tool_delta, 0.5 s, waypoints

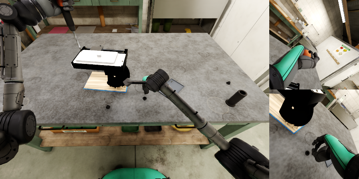R 59 468 369, 0 100 -1, -2 1 100, 5, tips 17 49 117, 23 81 127, 6 58 121, -10 40 60, -21 39 54. L -207 90 528, 98 -8 19, 19 9 -98, 0, tips 36 -64 103, 20 -36 70, 6 -35 70, -9 -32 64, -22 -32 59. Base. Camera 530, 0 77 64, 100 0 0

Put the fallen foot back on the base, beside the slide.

R500500500500500500529t498473508i501491498m500513505r500500505l500500504 L501500500500499500500t499499499i501491485m500492487r499487491l500490489 B500500500
